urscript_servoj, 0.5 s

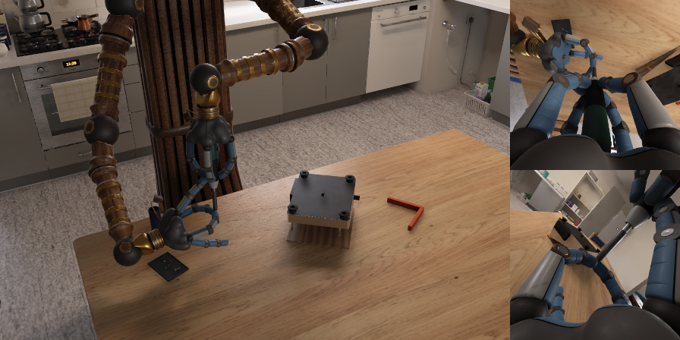R joints 47 40 -75 40 142 -95 -29, 662 -193 940, 1 99 16, 100 -1 0, 0, tips 0 -8 162, 127 0 171, 0 8 163, -125 0 173. L joints 3 76 -87 82 73 -89 48, 654 -190 1073, 5 -3 -100, -86 51 -6, 25, tips 0 22 178, 23 -1 178, 0 -23 178, -22 0 178. Torso joints 486. Base. Camera 1850 -609 1832, -78 36 -51, 44 90 -4
servoj([0.8259, 0.6921, -1.3164, 0.6996, 2.4842, -1.6627, -0.5047]) # right
rq_move(255) # right
set_thumb([0.000, -0.008, 0.162]) # right
set_index([0.127, 0.000, 0.171]) # right
set_middle([0.000, 0.008, 0.163]) # right
set_ring([-0.125, 0.000, 0.173]) # right
servoj([0.0466, 1.3299, -1.5133, 1.4378, 1.2762, -1.5517, 0.8456]) # left
rq_move(222) # left
set_thumb([0.000, 0.022, 0.178]) # left
set_index([0.023, -0.001, 0.178]) # left
set_middle([0.000, -0.023, 0.178]) # left
set_ring([-0.022, 0.000, 0.178]) # left
set_torso([0.486])
set_base([0.000, 0.000, 0.0000])

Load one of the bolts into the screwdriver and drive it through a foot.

servoj([0.8346, 0.6917, -1.3212, 0.7143, 2.4772, -1.6531, -0.4992]) # right
set_thumb([0.000, -0.006, 0.160]) # right
set_index([0.134, 0.000, 0.167]) # right
set_middle([0.001, 0.007, 0.162]) # right
set_ring([-0.134, 0.000, 0.167]) # right
servoj([0.0446, 1.3373, -1.5043, 1.4407, 1.2802, -1.5610, 0.8478]) # left
rq_move(241) # left
set_thumb([0.001, 0.001, 0.165]) # left
set_index([-0.011, -0.005, 0.155]) # left
set_middle([0.000, 0.014, 0.152]) # left
set_ring([0.013, -0.001, 0.154]) # left
set_base([0.000, 0.000, -0.0004])
